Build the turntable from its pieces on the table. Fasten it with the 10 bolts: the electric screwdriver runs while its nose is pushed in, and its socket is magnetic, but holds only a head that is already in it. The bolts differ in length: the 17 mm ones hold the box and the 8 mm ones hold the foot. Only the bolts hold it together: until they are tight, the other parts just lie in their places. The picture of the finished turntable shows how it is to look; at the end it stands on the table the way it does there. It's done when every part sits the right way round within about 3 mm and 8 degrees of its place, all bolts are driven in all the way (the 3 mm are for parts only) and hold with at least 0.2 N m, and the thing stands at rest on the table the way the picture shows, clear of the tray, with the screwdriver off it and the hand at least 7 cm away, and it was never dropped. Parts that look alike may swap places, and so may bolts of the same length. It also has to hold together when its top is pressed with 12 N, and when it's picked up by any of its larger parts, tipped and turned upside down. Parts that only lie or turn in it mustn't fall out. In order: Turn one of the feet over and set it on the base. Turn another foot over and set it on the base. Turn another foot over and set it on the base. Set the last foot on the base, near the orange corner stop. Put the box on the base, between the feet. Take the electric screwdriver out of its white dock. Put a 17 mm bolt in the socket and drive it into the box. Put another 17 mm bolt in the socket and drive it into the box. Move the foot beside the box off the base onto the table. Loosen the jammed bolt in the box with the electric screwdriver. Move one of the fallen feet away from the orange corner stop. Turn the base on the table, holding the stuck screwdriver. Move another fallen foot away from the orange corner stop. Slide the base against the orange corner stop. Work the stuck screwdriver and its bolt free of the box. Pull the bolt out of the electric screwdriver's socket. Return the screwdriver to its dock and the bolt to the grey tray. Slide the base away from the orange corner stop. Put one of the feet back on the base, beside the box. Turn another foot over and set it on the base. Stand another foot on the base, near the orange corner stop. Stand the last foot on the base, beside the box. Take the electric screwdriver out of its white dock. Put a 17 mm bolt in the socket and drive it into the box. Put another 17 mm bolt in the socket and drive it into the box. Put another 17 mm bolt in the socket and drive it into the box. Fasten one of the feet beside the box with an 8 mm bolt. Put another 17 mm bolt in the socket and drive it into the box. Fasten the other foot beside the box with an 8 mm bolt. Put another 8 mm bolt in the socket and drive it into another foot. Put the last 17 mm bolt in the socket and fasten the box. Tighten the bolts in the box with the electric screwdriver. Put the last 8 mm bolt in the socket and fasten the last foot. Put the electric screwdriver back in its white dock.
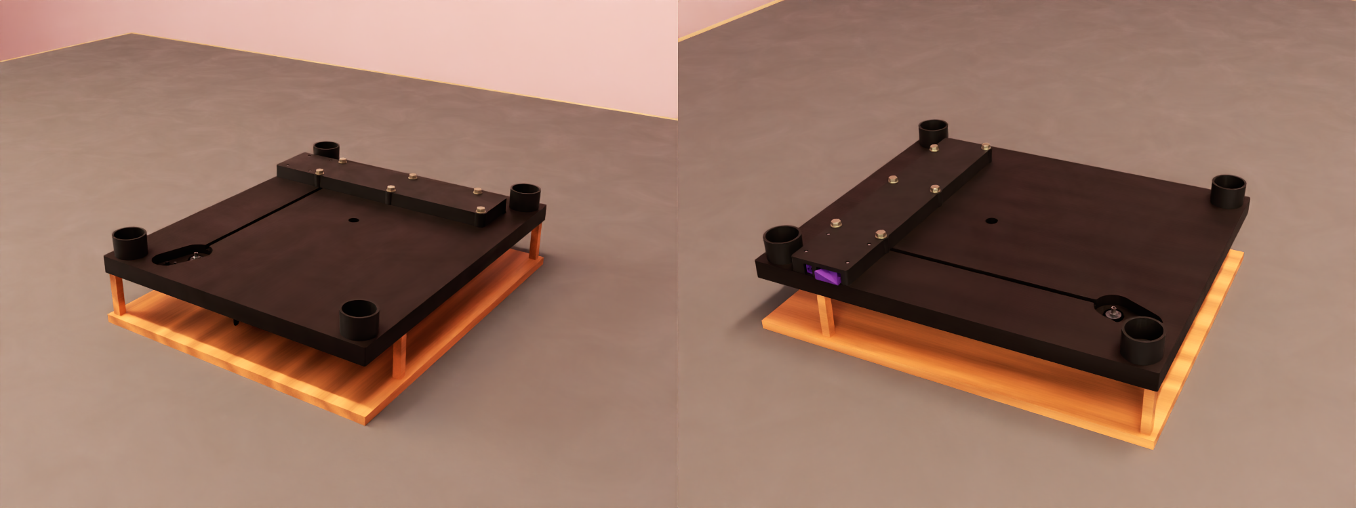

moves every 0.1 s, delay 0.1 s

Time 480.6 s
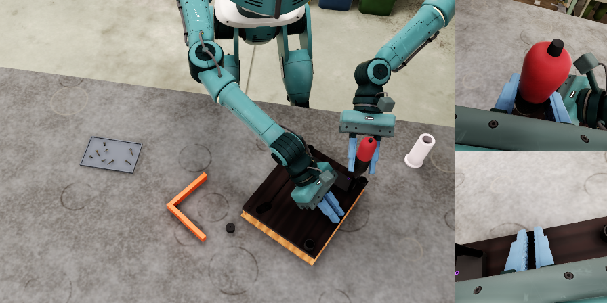C557 R568753367559565452438497421011e489709449 L575719375487553416401502517034e633675475

L500495499
hold
L500495500
hold
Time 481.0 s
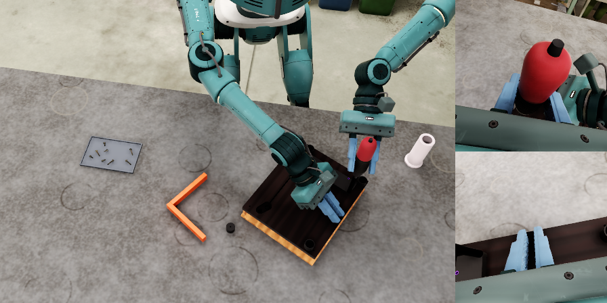C557 R568753367559565452438497421011e488709449 L576719375487553416401502517034e633675475

hold
hold
hold
hold
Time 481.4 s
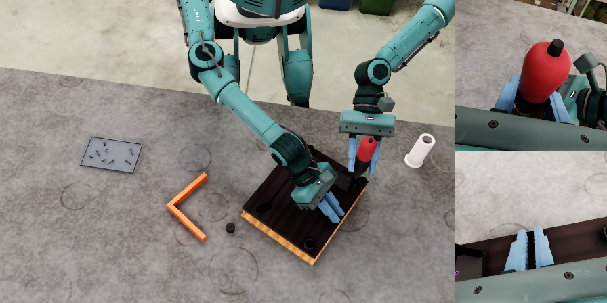C557 R568753367559565452438497421011e488709449 L576719375487553416401502517034e633675475

hold
hold
hold
hold
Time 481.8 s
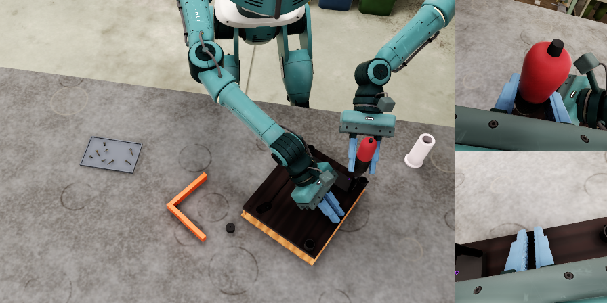C557 R568753367559565452438497421011e488709449 L576719375487553416401502517034e633675475

hold
hold
hold
hold
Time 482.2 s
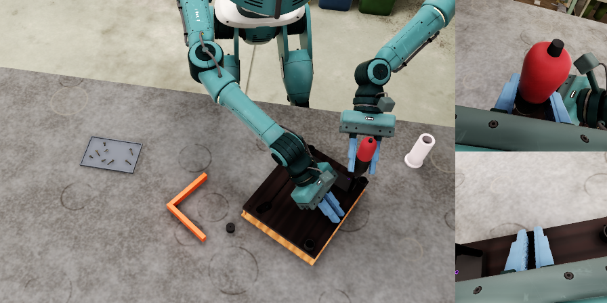C557 R568753367559565452438497421011e488709449 L576719375487553416401502517034e633675475

hold
hold
hold
hold
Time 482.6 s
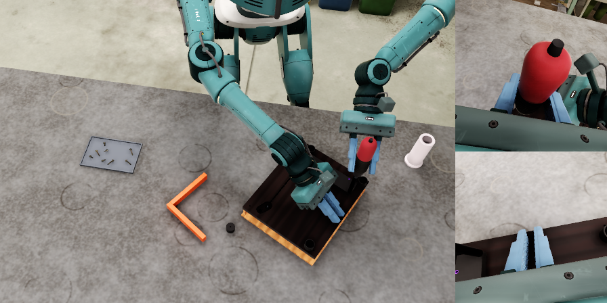C557 R568753367559565452438497421011e488709449 L576719375487553416401502517034e633675475

hold
hold
hold
hold
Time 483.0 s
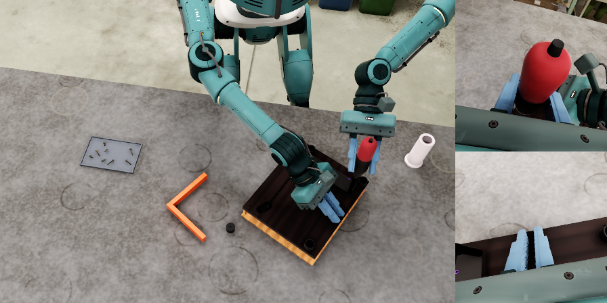C557 R568753367559565452438497421011e488709449 L576719375487553416401502517034e633675475

hold
hold
hold
hold
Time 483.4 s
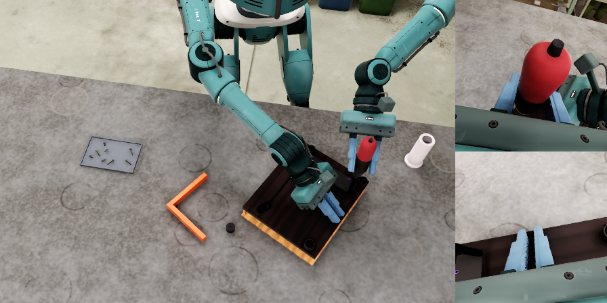C557 R568753367559565452438497421011e488709449 L576719375487553416401503517034e633675475

hold
hold
hold
hold
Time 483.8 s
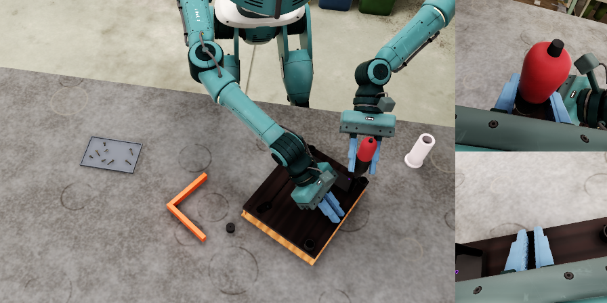C557 R568753367559565452438497421011e488709449 L576719375487553416401503517034e633675475

hold
hold
hold
hold
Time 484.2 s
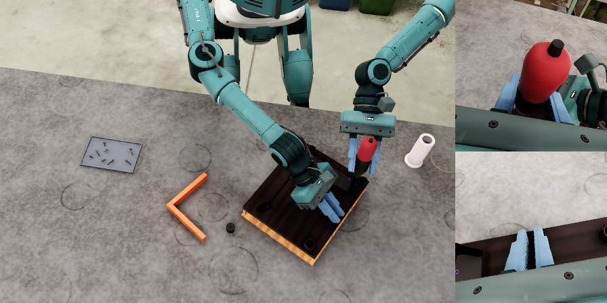C557 R568753367559565452438497421011e488709449 L576719375487553416401502517034e633675475

hold
hold
hold
hold
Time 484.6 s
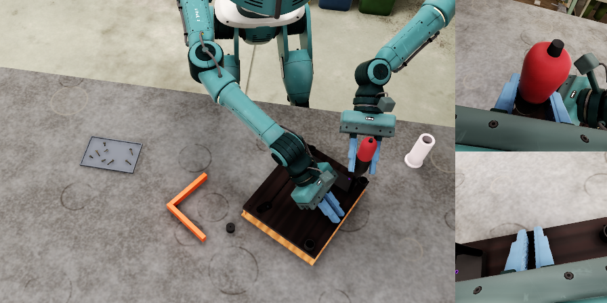C557 R568753367559565452438497421011e488709449 L576719375487553416401503517034e633675475

hold
hold
hold
hold
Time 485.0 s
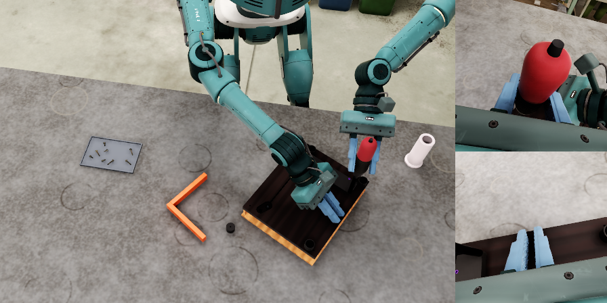C557 R568753367559565452438497421011e488709449 L576719375487553416401502517034e633675475

hold
hold
hold
hold
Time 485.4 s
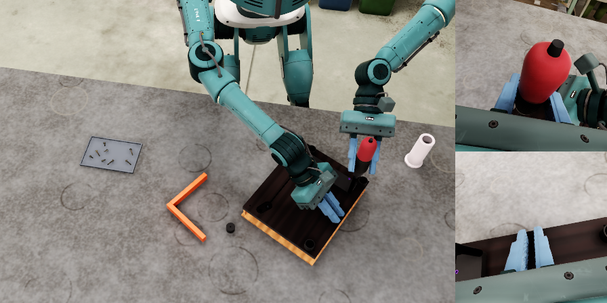C557 R568753367559565452438497421011e488709449 L576719375487553416401503517034e633675475

hold
hold
hold
hold
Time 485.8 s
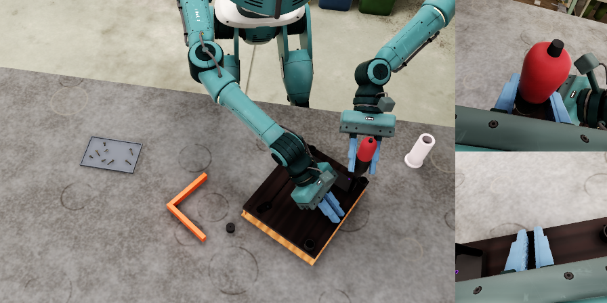C557 R568753367559565452438497421011e488709449 L576719375487553416401503517034e633675475

hold
hold
hold
hold
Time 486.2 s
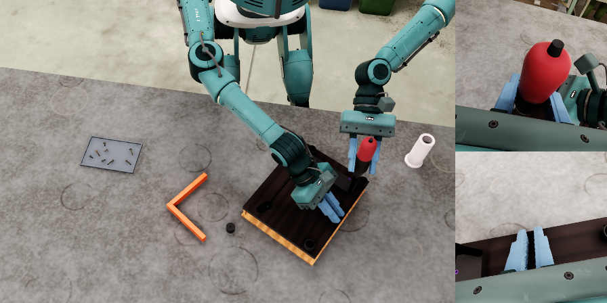C557 R568753367559565452438497421011e488709449 L576719375487553416401503517034e633675475

hold
hold
hold
hold
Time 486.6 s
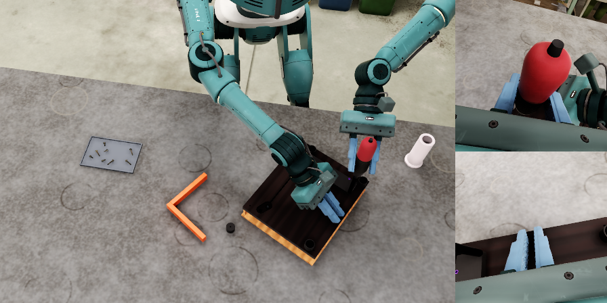C557 R568753367559565452438497421011e488709449 L576719375487553416401503517034e633675475

hold
hold
hold
hold
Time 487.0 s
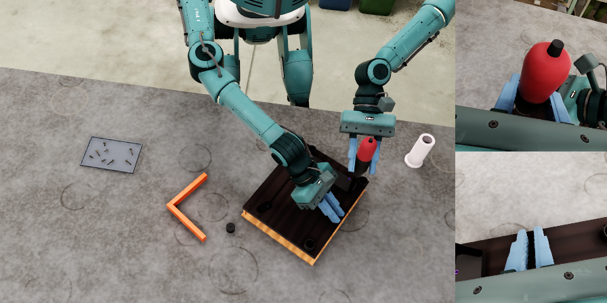C557 R568753367559565452438497421011e488709449 L576719375487553416401503517034e633675475

hold
hold
hold
hold
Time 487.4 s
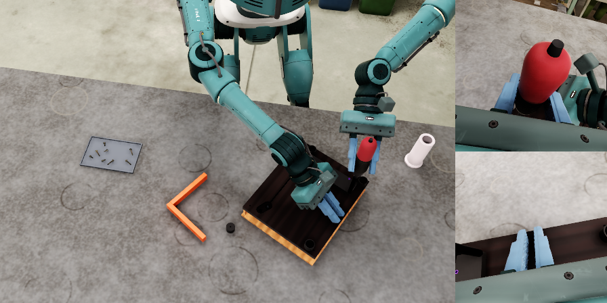C557 R568753367559565452438497421011e488709449 L576719375487553416401503517034e633675475

hold
hold
hold
hold
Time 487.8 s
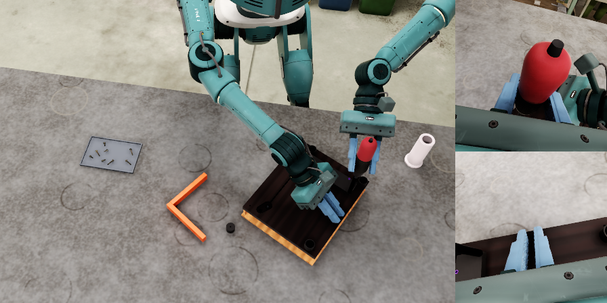C557 R568753367559565452438497421011e488709449 L576719375487553416401503517034e633675475

hold
hold
hold
hold
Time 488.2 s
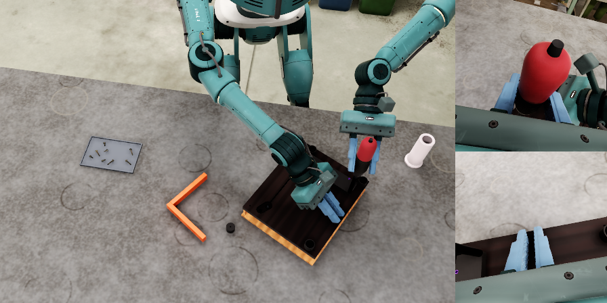C557 R568753367559565452438497421011e488709449 L576719375487553416401503517034e633675475

hold
hold
hold
hold
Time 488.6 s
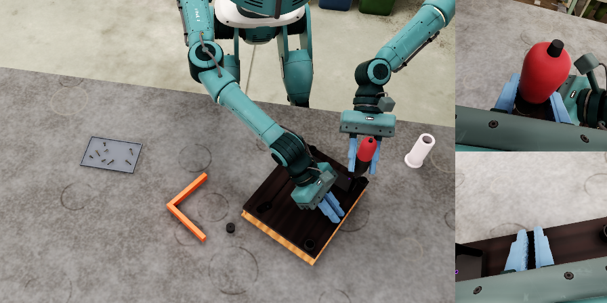C557 R568753367559565452438497421011e488709449 L576719375487553416401503517034e633675475

hold
hold
hold
hold
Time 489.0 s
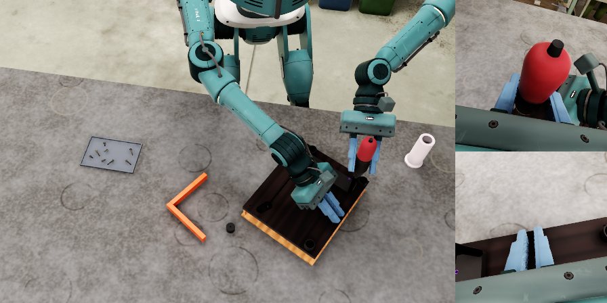C557 R568753367559565452438497421011e488709449 L576719375487553416401503517034e633675475

hold
hold
hold
hold
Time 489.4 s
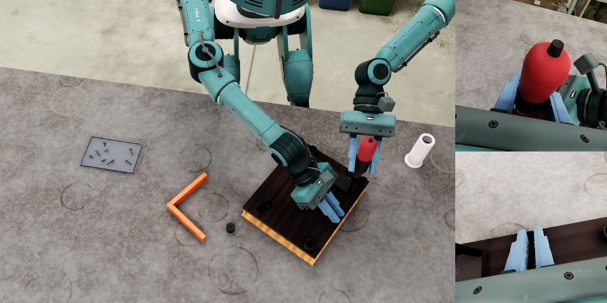C557 R568753367559565452438497421011e488709449 L576719375487553416401503517034e633675475

hold
hold
hold
hold
